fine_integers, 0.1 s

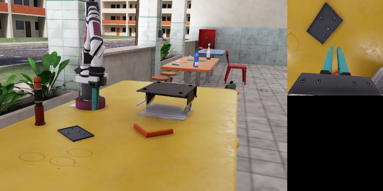R 218 -334 870, -5 -3 -100, -12 99 -2, 12. Camera 773 -1317 1193, -31 92 -23, 94 33 3
21777,-33409,87031,1922,-30859,346,1164

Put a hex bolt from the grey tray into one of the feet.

20230,-36427,85141,-504,-31123,288,1164
